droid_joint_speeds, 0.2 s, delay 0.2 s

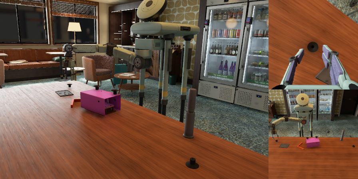R joints 85 103 -94 74 -77 90 138, 639 -453 79, 0 -1 -100, -50 86 0, 58. Torso joints 579. Base. Camera 1307 1246 419, -61 -76 -24, -78 62 2

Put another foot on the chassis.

[-0.01, -0.07, -0.05, 0.00, -0.05, -0.07, 0.00, 0.52, 0.000, 0.000, 0.000, 0.00]
